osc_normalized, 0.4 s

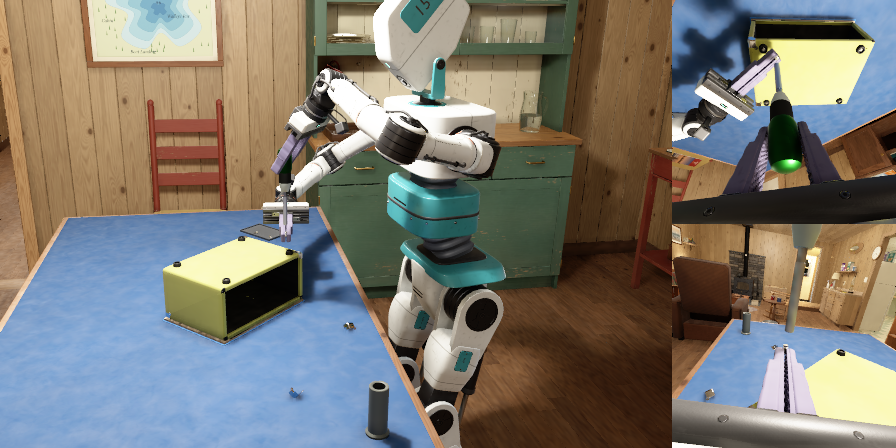R 457 -10 206, 26 96 -13, 97 -26 0, 2. L 466 -8 398, 39 -39 -83, 71 70 0, 38. Base. Camera 888 1641 829, -31 -89 -33, -95 32 1

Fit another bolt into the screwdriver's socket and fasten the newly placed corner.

[0.000, 0.000, 0.000, 0.000, 0.000, 0.000, 0.95, 0.002, 0.012, -0.113, 0.000, 0.000, 0.000, 0.99, 0.000, 0.000, 0.000]
